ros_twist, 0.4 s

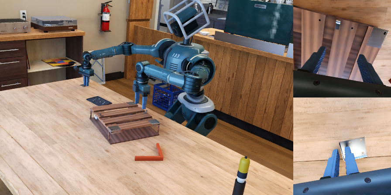R 516 -517 18, 0 -1 -100, 49 -87 1, 13. L 382 203 145, -1 0 -100, -11 99 0, 69. Base. Camera 1005 1677 803, -38 -85 -36, -92 38 8

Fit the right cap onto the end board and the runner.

right_twist: {linear: {x: 0.000, y: 0.000, z: -0.007}, angular: {x: 0.00, y: 0.00, z: 0.00}}
right_gripper: {position: 0.013}
left_twist: {linear: {x: 0.000, y: 0.000, z: 0.000}, angular: {x: 0.00, y: 0.00, z: 0.00}}
left_gripper: {position: 0.069}
cmd_vel: {linear: {x: 0.000, y: 0.000}, angular: {z: 0.000}}
